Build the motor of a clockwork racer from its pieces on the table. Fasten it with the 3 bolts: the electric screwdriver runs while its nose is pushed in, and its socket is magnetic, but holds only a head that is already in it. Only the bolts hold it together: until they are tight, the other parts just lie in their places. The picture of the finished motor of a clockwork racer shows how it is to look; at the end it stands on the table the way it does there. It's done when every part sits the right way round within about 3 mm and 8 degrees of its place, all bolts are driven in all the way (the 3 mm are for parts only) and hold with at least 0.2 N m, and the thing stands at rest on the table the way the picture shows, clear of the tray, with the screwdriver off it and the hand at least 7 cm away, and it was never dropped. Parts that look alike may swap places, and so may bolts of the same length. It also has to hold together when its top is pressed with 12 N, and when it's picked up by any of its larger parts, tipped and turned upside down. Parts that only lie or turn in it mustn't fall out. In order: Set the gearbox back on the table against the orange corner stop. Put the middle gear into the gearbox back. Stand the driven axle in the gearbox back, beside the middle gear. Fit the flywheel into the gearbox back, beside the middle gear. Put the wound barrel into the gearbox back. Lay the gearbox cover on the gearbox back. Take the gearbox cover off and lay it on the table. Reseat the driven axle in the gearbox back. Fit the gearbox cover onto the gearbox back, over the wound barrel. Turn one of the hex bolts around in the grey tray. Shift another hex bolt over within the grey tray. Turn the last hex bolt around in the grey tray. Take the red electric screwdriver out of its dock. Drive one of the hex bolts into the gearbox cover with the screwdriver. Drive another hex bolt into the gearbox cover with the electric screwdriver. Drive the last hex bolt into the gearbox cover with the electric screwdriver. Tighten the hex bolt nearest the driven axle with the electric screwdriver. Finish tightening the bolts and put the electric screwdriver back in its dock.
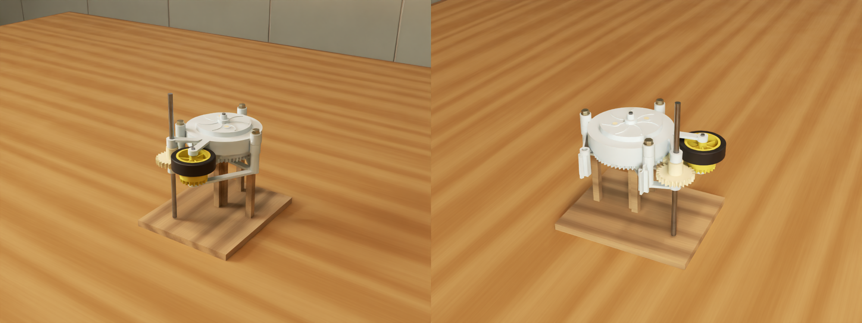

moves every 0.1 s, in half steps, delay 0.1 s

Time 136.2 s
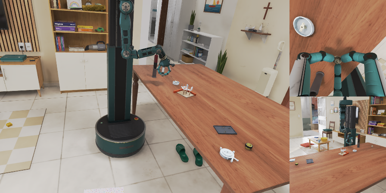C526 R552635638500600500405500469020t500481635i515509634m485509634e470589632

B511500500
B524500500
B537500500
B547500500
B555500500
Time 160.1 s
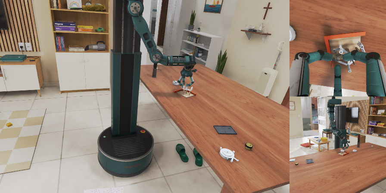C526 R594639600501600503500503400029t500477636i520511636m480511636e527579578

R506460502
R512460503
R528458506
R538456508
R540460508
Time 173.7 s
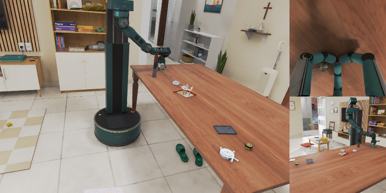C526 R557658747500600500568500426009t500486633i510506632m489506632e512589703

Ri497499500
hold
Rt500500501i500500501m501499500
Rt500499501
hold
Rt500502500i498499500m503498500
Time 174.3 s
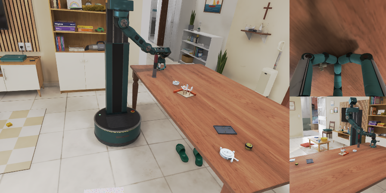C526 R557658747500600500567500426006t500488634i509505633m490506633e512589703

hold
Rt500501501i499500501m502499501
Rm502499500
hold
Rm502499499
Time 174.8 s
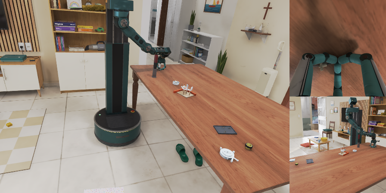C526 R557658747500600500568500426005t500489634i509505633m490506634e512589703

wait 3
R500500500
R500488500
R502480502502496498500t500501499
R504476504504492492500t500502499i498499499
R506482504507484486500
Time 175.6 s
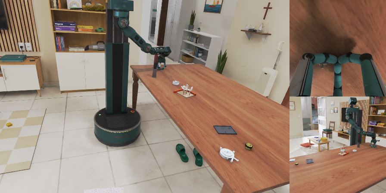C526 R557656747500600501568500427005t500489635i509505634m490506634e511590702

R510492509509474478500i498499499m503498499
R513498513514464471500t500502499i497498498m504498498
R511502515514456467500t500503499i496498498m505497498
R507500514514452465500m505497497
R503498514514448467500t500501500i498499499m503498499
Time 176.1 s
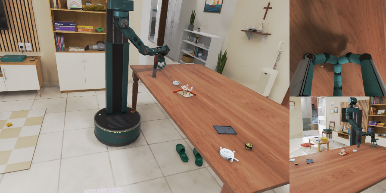C526 R560653750521597514585489448003t500491634i508505634m491505634e506596700

R501498514512446469500
R497498514512444469500i498499498m504498498
R491496514510444471500t500501500i497498497m505497497
R487496513510442472500i496498496
R483496513509442474500t500502499m507496495
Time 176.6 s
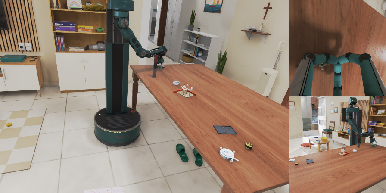C526 R560652755534585540594466493003t500492634i508505635m490506636e500602698

R479496511509442476500i495497496
R477494511509442476500t500503499i495497496m508495494
R475496511507440476500t500504498i494497496
R473496511507440476500m506496496
R471496508509440476500
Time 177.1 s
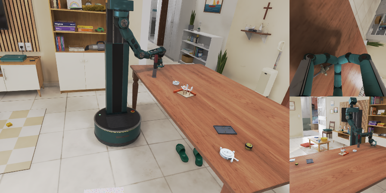C526 R554651759523574564574444537001t500491634i507504635m491505635e497604696

R472496504509442476500
R472496502507442476500
R472496502507442476500
R472496502509442474500
R474498499510444472500
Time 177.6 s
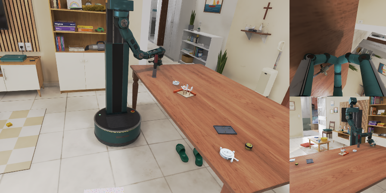C526 R546650760502566575536429561001t500492634i507504635m491505635e495606695

R476500497508444470500m506496496
R478500495506444468500m506496496
R482500495506444468500m506496496
R484502493504446468500
R484504491502446466500
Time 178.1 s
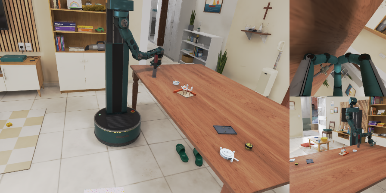C526 R539649759476563574476423559001t500491634i507504635m491505635e492607694

R487504489502448464500
R493504488500448464500
R495506486496448464500
R497506484494450462500
R499506482492450461500
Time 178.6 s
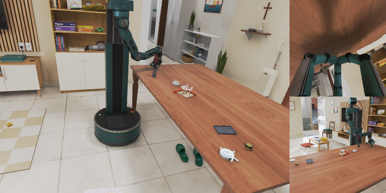C526 R536651756465574558428439533001t500491634i507504635m491505635e489609693

R501506480490450461500
R503506478488450463500
R507504478484452463500
R509502476480452463500
R509502476478454463500
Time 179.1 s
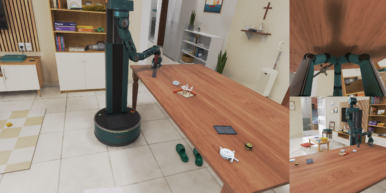C526 R537653749473590533404472497001t500491634i507504635m491505635e484612693

R511500477478456465500
R511498477478460471500
R509500478479468477500
R507504484485476481500
R505508488489484487500
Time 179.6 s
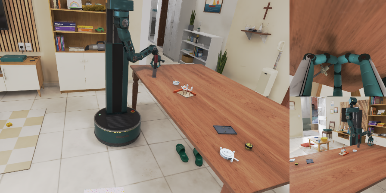C526 R541653742493600506408496462001t500491634i507504635m492505635e479613692

R502514492492492494500
R502518496496496498500
R502518498500498498500
R500516498
R500510498500500500500t500505497i494497496m508496494
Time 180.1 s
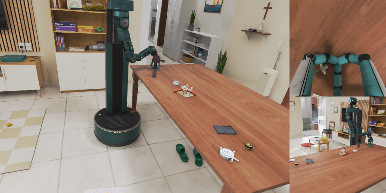C526 R542657740500600500411500454000t500491635i506504634m492505635e477614691

hold
hold
hold
hold
Ri494497497
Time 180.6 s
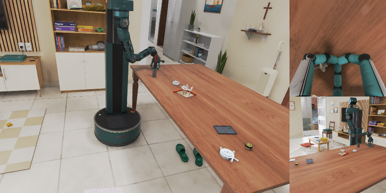C526 R542657740500600500411500454000t500491635i506504633m492505635e477614691

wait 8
Rt500503498i497498498m505497496
Rt500499500i502501501m500500499
Rt500495501i506503503m497502501
Rt500495502i506504504m496502502
Ri507504505m495503502
Rt500497501i508505505
Rt500495500i512507505m495503500
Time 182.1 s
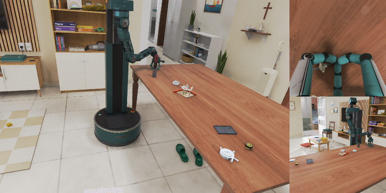C526 R542657740500600500411500454008t500487636i508505633m488507636e477614691

Ri512507506m497502500
Ri511507506
R498504500
R498492500i502501501
R498480500
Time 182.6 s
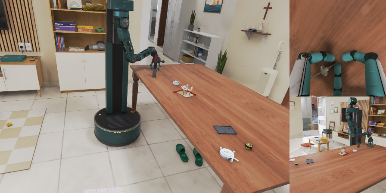C526 R542657740500600500411500454022t500482636i518511637m484509637e477614691

R500470500i497499499
R500468500i496498499
R500468500i496498499
R500470500
R500482500
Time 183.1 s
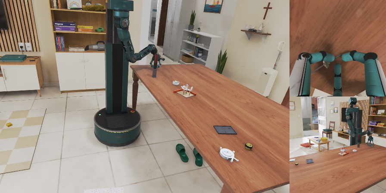C526 R542650740500600500411500454021t500481636i517510637m484509637e478614692

R500494500
hold
hold
hold
R500498500
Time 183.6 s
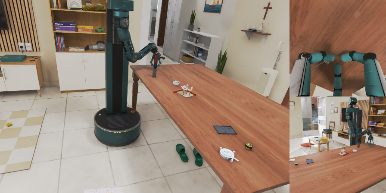C526 R542648740500600500411500454020t500481636i516509637m484509637e479613692

R500486500e502490502
R500470500e502472502
R500456500e500454500
R500448500e500446500
R500444500e500442500
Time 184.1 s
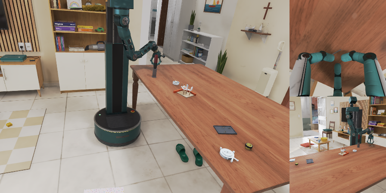C526 R542642740500600500411500454020t500481636i516509637m484509637e479608692

R500448500e498442498
R500460500e496450498
R500476500e496464498
hold
hold
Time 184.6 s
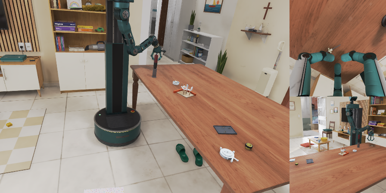C526 R542630740500600500411500454020t500481636i516509637m484509637e479596693

hold
hold
hold
hold
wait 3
R500500500504504502500t500498500i502501500m498501500
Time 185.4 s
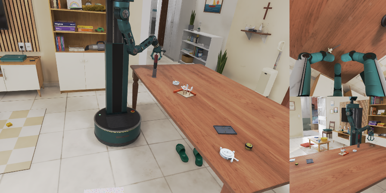C526 R542630740500600500411500454020t500481636i516509637m484509637e479596692

R498498502510510509500
R496496506515520515500
R496494508523530521500
R494494508526538528500
R493496510528542532500
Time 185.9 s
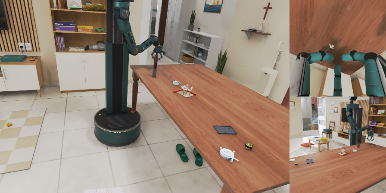C526 R541629742488598516405493471024t500480636i518510637m482510637e481595692

R495496510528544532500
R496496508526546532500
R496496508526546534500
R496496508524546533500
R498494508520546533500
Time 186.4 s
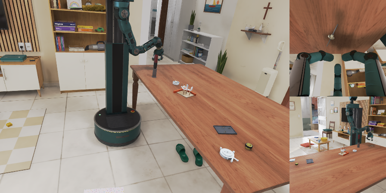C526 R539627745474584548406466507024t500480636i518510637m482510637e483595689

R500494508520548535500
R502494508518548535500
R502496506516548535500
R502496506514550535500
R504498504514550535500
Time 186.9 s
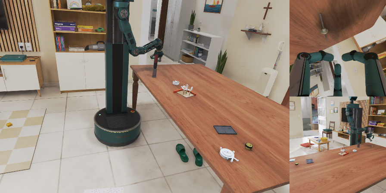C526 R539626748477565573434435537024t500480636i518510637m482510637e484596686

R504498504512550533500
R506498502510550535500
R506498502510550535500
R506500500508552535500
R506502500506552532500
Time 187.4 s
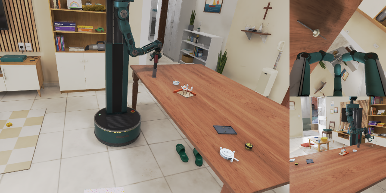C526 R541625750495553585475417550024t500480636i518510637m482510637e481597683

R508502500506552532500
R508502500506552532500
R508504498504552532500
R506506496504552534500
R508506496504552534500
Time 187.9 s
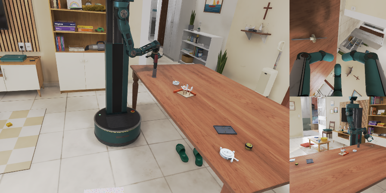C526 R544626749525551582532415543024t500480636i518510637m482510637e478598682

R508506496502552532500
R508506496500552532500
R506508494500552532500
R504510494500552532500
R504510492500552534500
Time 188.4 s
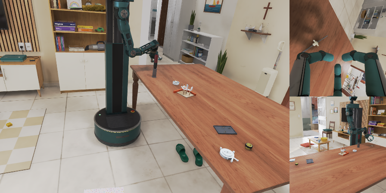C526 R546628748545561565571431516024t500480636i518510637m482510637e477598683

R504510492500552534500
R502512492498552534500
R500512492496552536500
R498512492496552536500
R498512492496550536500
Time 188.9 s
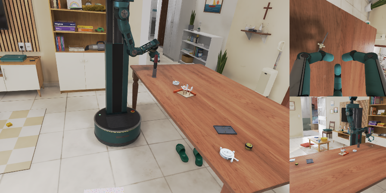C526 R547631745549576542587455480024t500480636i518510637m482510637e479597686

R496512492494548538500
R496512494494548540500
R494512494492548540500
R492512492490548539500
R490512493490546539500
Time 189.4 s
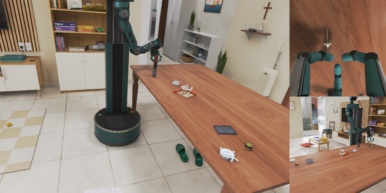C526 R545635742529594515578486438024t500480636i518510637m482510637e486594690

R490512493490542537500
R492518494490536533500
R492528496493526526500
R494532496495516518500
R498530498498508508500
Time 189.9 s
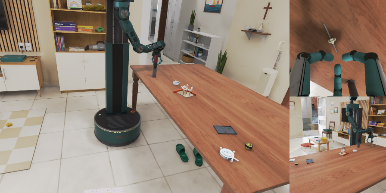C526 R542641740501600501555500417024t500480636i518510637m482510637e493590693

R500520500
R498510500
hold
hold
hold
hold
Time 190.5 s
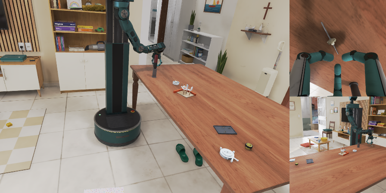C526 R542645740500600500554500416024t500480636i518510637m482510637e494589693

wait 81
R504494502
R512482509
R519470515
R525462519
R529458522
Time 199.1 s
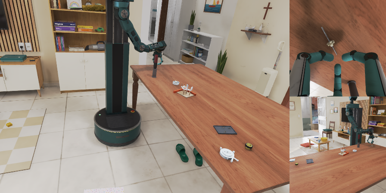C526 R545640742500600500554500416024t500480636i518510637m482510637e496587695

R525462521
R517472515
R508486506
R502496502
hold
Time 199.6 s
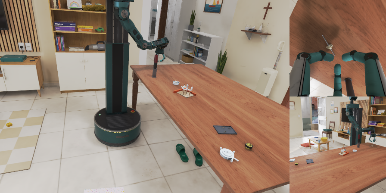C526 R550633746500600500554500416024t500480636i518510637m482510637e502582699

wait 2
B504500500
B514500500
B527500500
B539500500
B549500500
